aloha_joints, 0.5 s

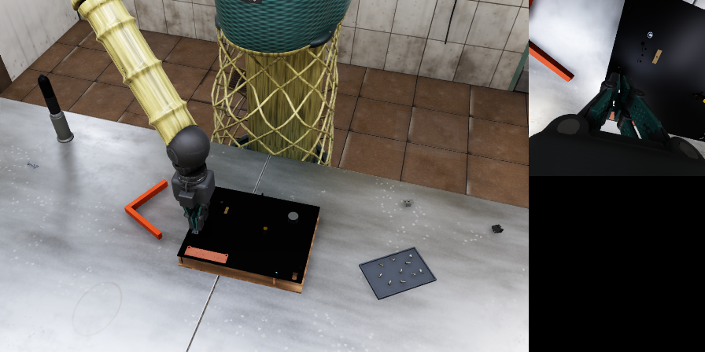R joints 112 4 40 92 -60 -46 -120, 745 64 837, 0 -1 -100, -8 100 -1, 4. Torso joints 676. Base. Camera 1392 455 1762, -65 -23 -73, -33 94 0
[1.957, 0.076, 0.694, 1.597, -1.048, -0.803, -2.097, 0.04, 0.676, 0.000, 0.000, 0.000]

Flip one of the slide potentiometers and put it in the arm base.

[1.954, 0.097, 0.696, 1.614, -1.058, -0.773, -2.106, 0.00, 0.676, 0.000, 0.000, 0.000]
